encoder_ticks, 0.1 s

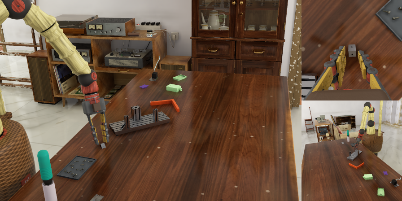R joints -45 1 58 91 -36 35 120, 425 260 33, 24 -24 -94, -70 -71 0, 29. Torso joints 158. Base. Camera 1080 -1019 809, -28 88 -39, 96 29 -4
1537,2056,2712,3080,1636,2451,3413,29,158,0,0,2048

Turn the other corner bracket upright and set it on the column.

1540,2057,2714,3080,1634,2448,3412,29,158,0,0,2048
